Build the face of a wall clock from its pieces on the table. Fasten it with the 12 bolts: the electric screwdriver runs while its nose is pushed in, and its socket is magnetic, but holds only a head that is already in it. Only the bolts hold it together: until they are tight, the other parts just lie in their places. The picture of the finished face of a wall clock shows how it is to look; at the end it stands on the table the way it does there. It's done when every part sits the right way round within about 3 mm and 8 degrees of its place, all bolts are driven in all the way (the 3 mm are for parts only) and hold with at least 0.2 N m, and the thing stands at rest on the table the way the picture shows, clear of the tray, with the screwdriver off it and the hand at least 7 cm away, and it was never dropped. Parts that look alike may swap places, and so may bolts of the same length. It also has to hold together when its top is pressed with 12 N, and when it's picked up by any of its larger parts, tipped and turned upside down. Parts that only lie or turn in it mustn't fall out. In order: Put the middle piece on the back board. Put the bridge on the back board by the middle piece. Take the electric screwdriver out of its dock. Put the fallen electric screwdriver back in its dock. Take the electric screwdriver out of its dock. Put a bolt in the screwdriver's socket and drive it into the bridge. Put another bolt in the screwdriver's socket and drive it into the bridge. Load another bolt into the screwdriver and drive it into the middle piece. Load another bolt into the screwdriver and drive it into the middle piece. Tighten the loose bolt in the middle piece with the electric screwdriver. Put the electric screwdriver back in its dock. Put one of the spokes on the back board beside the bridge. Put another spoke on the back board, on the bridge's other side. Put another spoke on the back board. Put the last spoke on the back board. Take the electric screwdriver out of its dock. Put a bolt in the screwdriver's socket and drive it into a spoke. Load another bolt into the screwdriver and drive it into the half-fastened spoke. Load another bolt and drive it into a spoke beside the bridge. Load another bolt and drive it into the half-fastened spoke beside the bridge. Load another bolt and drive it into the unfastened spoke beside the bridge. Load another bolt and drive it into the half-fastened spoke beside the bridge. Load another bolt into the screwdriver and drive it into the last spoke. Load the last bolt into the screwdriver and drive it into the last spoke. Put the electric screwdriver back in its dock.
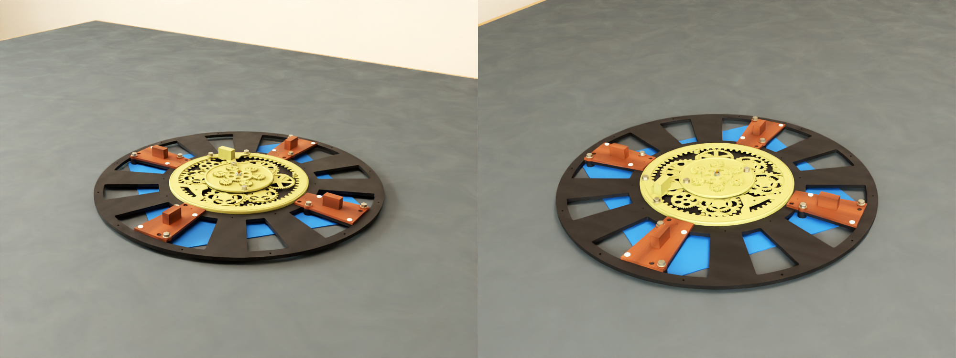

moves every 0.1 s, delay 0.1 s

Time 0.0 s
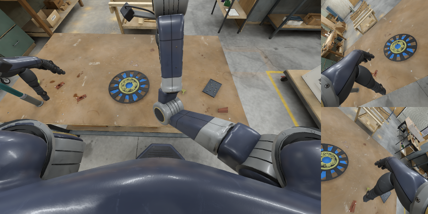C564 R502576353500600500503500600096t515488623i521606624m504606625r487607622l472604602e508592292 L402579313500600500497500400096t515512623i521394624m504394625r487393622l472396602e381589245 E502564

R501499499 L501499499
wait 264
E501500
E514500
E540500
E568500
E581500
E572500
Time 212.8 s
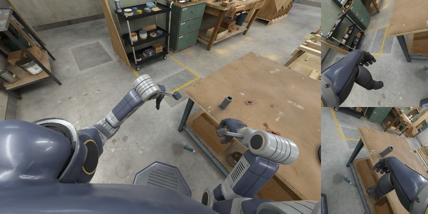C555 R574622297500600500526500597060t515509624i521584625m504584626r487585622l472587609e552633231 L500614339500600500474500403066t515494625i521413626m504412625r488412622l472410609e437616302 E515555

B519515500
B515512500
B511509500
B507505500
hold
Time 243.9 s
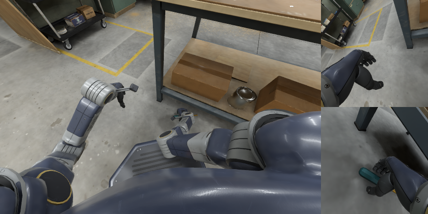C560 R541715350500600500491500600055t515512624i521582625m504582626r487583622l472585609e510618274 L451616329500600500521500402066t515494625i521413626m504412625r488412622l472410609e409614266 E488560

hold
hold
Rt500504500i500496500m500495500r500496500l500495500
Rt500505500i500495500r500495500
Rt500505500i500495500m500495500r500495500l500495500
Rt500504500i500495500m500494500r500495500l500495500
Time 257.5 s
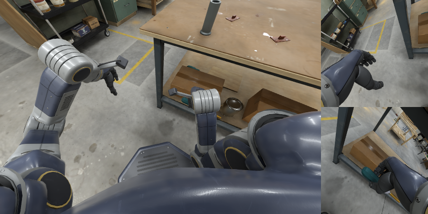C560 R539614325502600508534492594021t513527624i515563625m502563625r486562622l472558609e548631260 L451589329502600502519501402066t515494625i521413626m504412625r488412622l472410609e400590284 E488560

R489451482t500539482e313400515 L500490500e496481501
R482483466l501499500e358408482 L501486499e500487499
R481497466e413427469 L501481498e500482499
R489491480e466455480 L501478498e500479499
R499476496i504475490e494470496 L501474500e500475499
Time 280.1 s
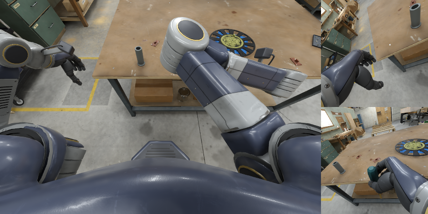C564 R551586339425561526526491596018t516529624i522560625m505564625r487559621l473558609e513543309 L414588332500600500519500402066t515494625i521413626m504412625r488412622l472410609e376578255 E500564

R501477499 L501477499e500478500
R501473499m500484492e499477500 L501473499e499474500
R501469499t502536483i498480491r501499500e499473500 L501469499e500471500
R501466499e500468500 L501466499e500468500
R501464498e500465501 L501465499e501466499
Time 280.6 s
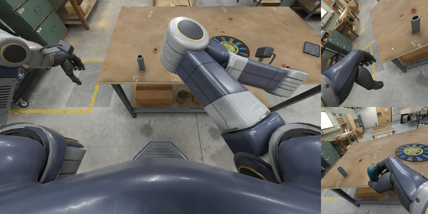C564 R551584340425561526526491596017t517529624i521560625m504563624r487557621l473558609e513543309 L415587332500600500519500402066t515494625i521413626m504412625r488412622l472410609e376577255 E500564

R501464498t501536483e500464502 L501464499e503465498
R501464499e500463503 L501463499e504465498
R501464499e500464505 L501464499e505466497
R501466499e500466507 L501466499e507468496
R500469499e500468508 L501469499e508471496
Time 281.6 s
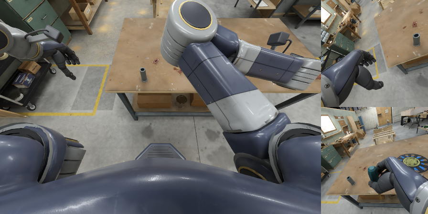C564 R551577340424560526525491596017t516529624i521560625m504563624r487558621l473558609e513535306 L414580332500600501520501402066t515494625i521413626m504412625r488412622l472410609e374569255 E500564

Re500496509 Le508498497
Le506500498
Re500500504 L502499499
hold
hold
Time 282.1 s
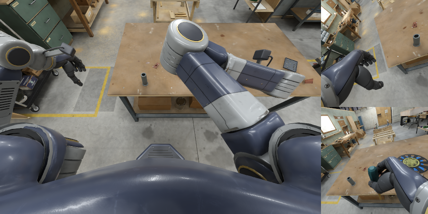C564 R551587340425561526526491596017t516529624i520560625m504563624r487558621l473558609e513543309 L415589332500600500520500402066t515494625i521413626m504412625r488412622l472410609e376578254 E500564

hold
hold
Rt500536484
hold
hold
hold
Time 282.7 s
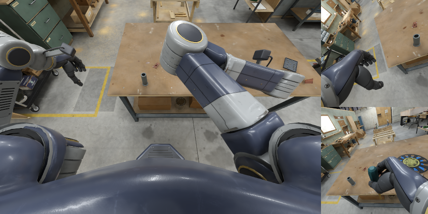C564 R551587340425561526526491596018t515529624i520560625m503563624r487559621l473558609e513543309 L415589332500600500520500402066t515494625i521413626m504412625r488412622l472410609e376578254 E500564

hold
hold
hold
Rr500497499
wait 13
Rr501498500
hold
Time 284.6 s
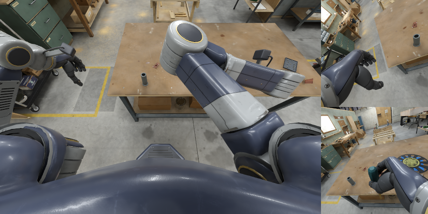C564 R551587340425561526526491596018t514529624i519560625m503564624r486559621l473558609e513543309 L415589332500600500520500402066t515494625i521413626m504412625r488412622l472410609e376577254 E500564

hold
Rr501496499
hold
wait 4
Re497513500
Re496518500
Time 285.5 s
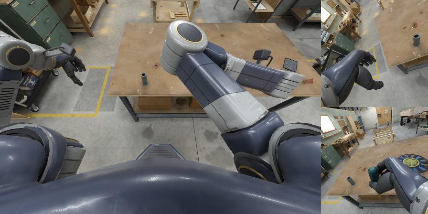C564 R551587340425561526526491596018t514529624i519560625m503564625r487559622l473558609e513543309 L415589332500600500520500402066t515494625i521413626m504412625r488412622l472410609e376577254 E500564

hold
hold
hold
Rt503536483
hold
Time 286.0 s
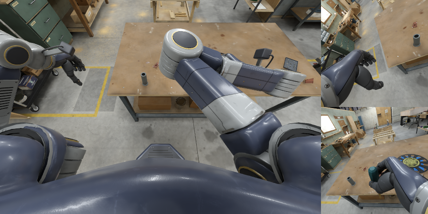C564 R551586340425561526526491596018t514529624i519560625m503564625r487559622l473558609e512547309 L414588332500600500520500402066t515494625i521413626m504412625r488412622l472410609e376577254 E500564

hold
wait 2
R497499501e495494496
R490499505e490483490
R479499511e481476481
R469500516
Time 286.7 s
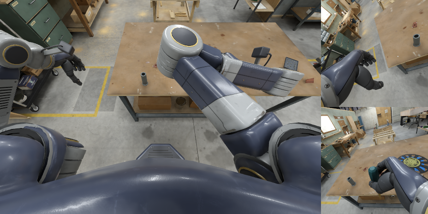C564 R549586341425561526526491596018t514529624i519560625m503564625r487559622l473558609e510543307 L414588332500600500520500402066t515494625i521413626m504412625r488412622l472410609e376577254 E500564

R464500519500501500500
R462500521e465505465
R461500521e467514465
R462501520t503536484
R462500520501501500500e476518468
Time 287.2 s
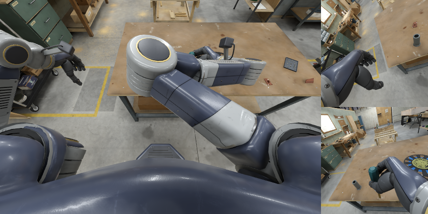C564 R527587353425561526526491596017t514529624i519560625m503564625r487559622l473558609e491542287 L415588332500600500520500402066t515494625i521413626m504412625r488412622l472410609e376577254 E500564

R462500521
R462501521
R462502521500501500500
R462501521
R463501521
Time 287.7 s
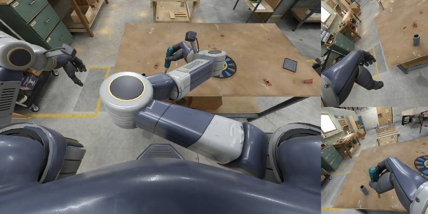C564 R507589364425560527527491596017t514529624i519560625m503564625r487559622l473558609e484548276 L415589332500600500520500402066t515494625i521413626m504412625r488412622l472410609e377578254 E500564

R463501521501501500500e496500489
R463500521e497506491
R462499521500501500500e497515493
R463499521
R463499521
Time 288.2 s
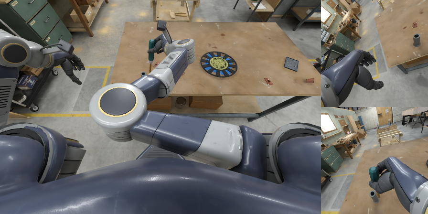C564 R486588376425560527528491596017t514530624i519560625m503564625r487559622l473558609e482549270 L415587332500600500520500402066t515494625i521413626m504412625r488412622l472410609e376576255 E500564

R467500519501501500500e501500505
R476500514
R485500509
R494501504i501482493
R500498501500501500500
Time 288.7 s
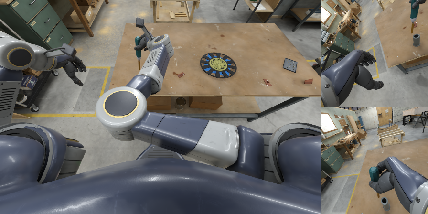C564 R469591386425560528528491595017t514530624i519560625m503564624r487559622l473558609e482553272 L415589332500600500520500402066t515494625i521413626m504412625r488412622l472410609e377578254 E500564

hold
Ri498484493r500496498
hold
hold
Ri500483493r501497499
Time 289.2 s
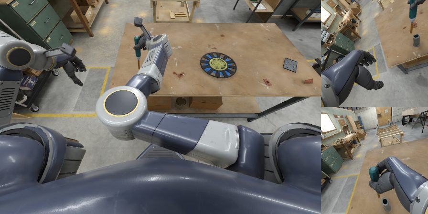C564 R469591386426560529529491595017t514529624i520560625m504564624r486559621l473558609e482553272 L415589332500600500520500402066t515494625i521413626m504412625r488412622l472410609e377577254 E500564

hold
hold
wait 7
Rt503536484
hold
hold
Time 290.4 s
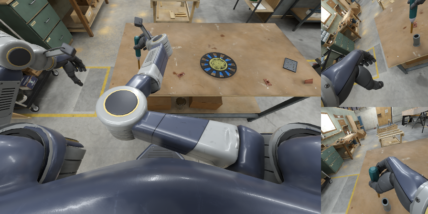C564 R469591386426560529529491595017t515529624i522559625m504564624r487559621l473558609e482553272 L415589332500600500520500402066t515494625i521413626m504412625r488412622l472410609e377577254 E500564

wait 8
Rt504536484
hold
hold
Rm501483492
hold
